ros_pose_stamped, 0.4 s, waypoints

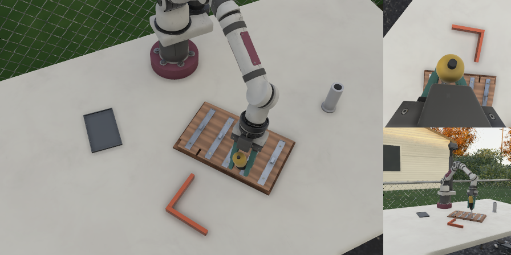R 533 -40 131, 16 -22 -96, -81 -59 0, 32. Camera 942 -367 1071, -51 23 -83, 42 91 0
pose: {position: {x: 0.5334, y: -0.0403, z: 0.1308}, orientation: {x: 0.882, y: -0.451, z: 0.124, w: 0.062}}
gripper: {position: 0.0324}

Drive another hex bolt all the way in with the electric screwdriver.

pose: {position: {x: 0.5231, y: -0.0247, z: 0.1386}, orientation: {x: 0.870, y: -0.447, z: 0.185, w: 0.094}}
gripper: {position: 0.0000}
